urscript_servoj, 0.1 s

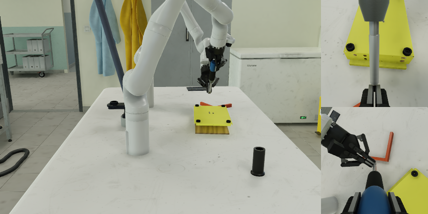R joints 19 25 -23 93 -26 44 14, 421 105 1039, -1 58 -82, 60 -65 -46, 37. L joints -49 45 -42 118 -24 40 124, 418 243 881, 0 -71 -71, -100 0 0, 2. Camera 166 -1569 1303, -1 96 -28, 100 1 -1
servoj([0.3319, 0.4371, -0.4072, 1.6268, -0.4482, 0.7659, 0.2520]) # right
rq_move(145) # right
servoj([-0.8535, 0.7835, -0.7305, 2.0588, -0.4252, 0.6979, 2.1650]) # left
rq_move(250) # left

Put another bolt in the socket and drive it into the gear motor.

servoj([0.3661, 0.4271, -0.3615, 1.6362, -0.4797, 0.7618, 0.0814]) # right
rq_move(255) # right
servoj([-0.8552, 0.7845, -0.7337, 2.0582, -0.4275, 0.7019, 2.1662]) # left
rq_move(254) # left
